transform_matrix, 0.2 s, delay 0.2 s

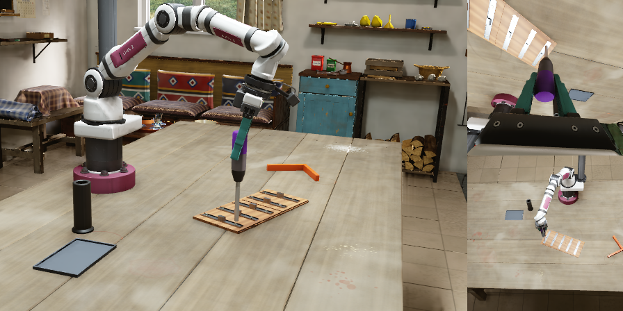R 432 -177 944, -26 -4 -97, 14 -99 0, 34. Camera 752 -1339 1242, -26 93 -25, 96 28 4
matrix: 0.955 0.143 -0.258 0.432 0.139 -0.990 -0.036 -0.177 -0.261 -0.001 -0.965 0.944; gripper: 0.034

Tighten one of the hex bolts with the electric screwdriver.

matrix: 0.955 0.144 -0.258 0.432 0.139 -0.990 -0.037 -0.179 -0.261 0.000 -0.965 0.930; gripper: 0.024
